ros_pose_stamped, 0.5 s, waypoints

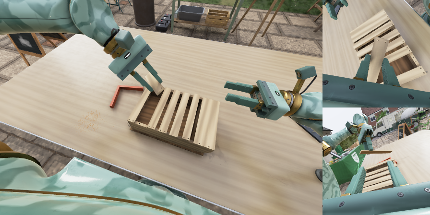R 473 -100 201, 0 100 0, 99 0 -17, 50. L 434 123 201, -1 -66 -75, -70 55 -47, 27. Base. Head 18 57. Camera 195 22 462, 52 17 -84, 31 -95 0
right_pose: {position: {x: 0.4732, y: -0.1003, z: 0.2012}, orientation: {x: -0.541, y: -0.456, z: -0.454, w: 0.541}}
right_gripper: {position: 0.0503}
left_pose: {position: {x: 0.4337, y: 0.1226, z: 0.2010}, orientation: {x: 0.350, y: -0.869, z: 0.323, w: 0.137}}
left_gripper: {position: 0.0273}
base: {forward: 0.0000, left: 0.0000, turn_left: 0.000}
head: {pan: 0.313, tilt: 0.993}

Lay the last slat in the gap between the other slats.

right_pose: {position: {x: 0.4730, y: -0.0992, z: 0.2006}, orientation: {x: -0.542, y: -0.456, z: -0.452, w: 0.542}}
left_pose: {position: {x: 0.4085, y: 0.1355, z: 0.1610}, orientation: {x: 0.150, y: -0.978, z: 0.145, w: 0.027}}
left_gripper: {position: 0.0000}
base: {forward: 0.0000, left: -0.0006, turn_left: 0.000}
